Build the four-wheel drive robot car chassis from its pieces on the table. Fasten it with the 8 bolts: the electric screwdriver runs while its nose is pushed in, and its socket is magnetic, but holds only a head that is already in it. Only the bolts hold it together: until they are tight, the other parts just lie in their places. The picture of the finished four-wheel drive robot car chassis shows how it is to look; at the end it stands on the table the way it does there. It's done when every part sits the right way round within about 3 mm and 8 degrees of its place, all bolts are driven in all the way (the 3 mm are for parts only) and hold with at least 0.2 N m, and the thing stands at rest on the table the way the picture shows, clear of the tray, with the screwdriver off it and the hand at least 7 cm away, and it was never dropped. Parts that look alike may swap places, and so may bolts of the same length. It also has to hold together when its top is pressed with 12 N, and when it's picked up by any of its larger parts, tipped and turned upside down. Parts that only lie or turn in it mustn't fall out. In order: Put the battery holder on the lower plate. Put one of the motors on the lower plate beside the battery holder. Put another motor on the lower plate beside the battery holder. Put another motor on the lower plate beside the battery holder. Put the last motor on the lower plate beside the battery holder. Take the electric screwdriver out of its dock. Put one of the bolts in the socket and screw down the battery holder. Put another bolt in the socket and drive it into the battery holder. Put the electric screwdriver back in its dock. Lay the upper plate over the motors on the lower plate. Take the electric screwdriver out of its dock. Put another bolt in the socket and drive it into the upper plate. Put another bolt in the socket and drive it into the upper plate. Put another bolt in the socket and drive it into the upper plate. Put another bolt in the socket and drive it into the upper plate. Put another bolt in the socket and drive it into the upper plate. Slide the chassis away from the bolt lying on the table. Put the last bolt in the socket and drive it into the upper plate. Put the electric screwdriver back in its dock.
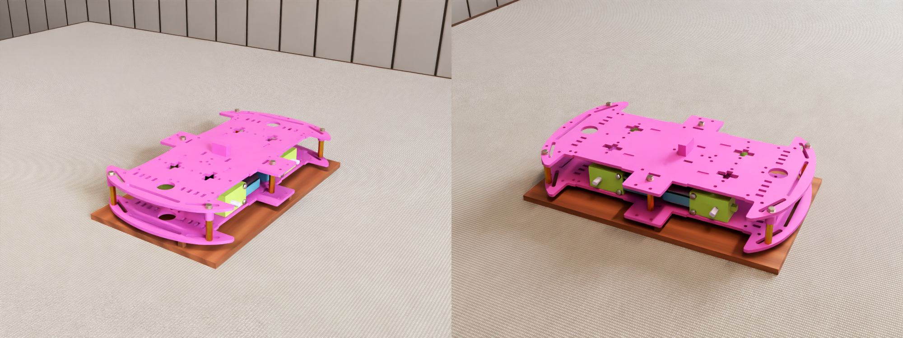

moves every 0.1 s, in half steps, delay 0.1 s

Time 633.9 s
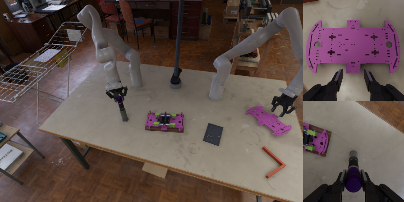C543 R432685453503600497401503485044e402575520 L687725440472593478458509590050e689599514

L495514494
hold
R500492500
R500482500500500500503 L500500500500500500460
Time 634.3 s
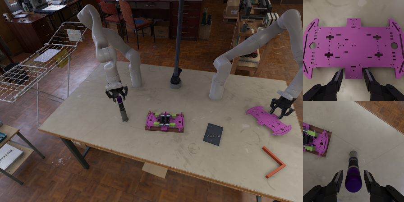C543 R432685453503600496401502484050e402575520 L686728439472594478458509590050e690601512

R500466500 L500500500500500500460
R500454500500500500504 L500500500500500500460
R500446500 L500500500500500500460
R500448498 L500498500500500500490
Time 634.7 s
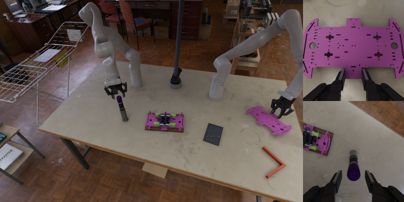C543 R432677453503600495401502484054e404573523 L686728439472594478458509590037e690601512

R502464498 L500488500500500500490
R500486500 L500474500500500500490
L500452500
L500434500
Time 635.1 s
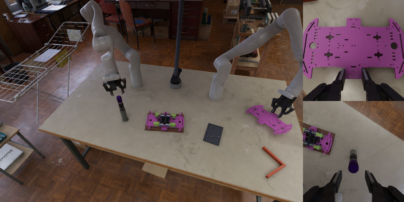C543 R432671453503600496401502484054e406571525 L686725439473594478458509590037e689600512

L502424500
L500426500
L500440500
L500460500
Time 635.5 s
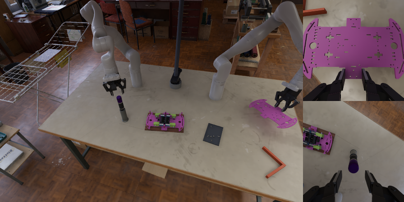C543 R432671453503600496401502484054e406571525 L686709439473594478458509590037e682591515

L500480500
hold
hold
hold
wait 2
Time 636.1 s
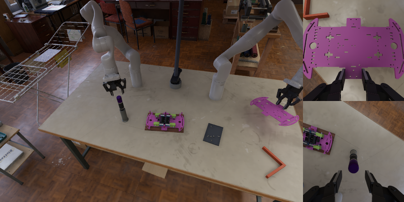C543 R432671453503600496401502484054e406571525 L686706439473594478458509590037e679589515

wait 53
L498498498
L491496491504498500500
L480492482510494499500
L465488469516490501500
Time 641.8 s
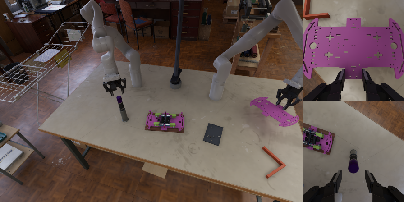C543 R432671453503600496401502484054e406571525 L685705438473594479457507590037e679588514

L454484460522488500500
L445482451528486499500
L439478447530484499500
L433478448532482499500
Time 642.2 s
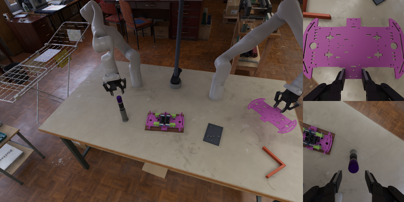C543 R432671453503600496401502484054e406571525 L675702429474596493448492585037e674583499

L429476448532482501500e475496402
L425476453532482503500
R502500500500498498500 L424476459533482505500
R510500495498494496500 L420478463533482505500
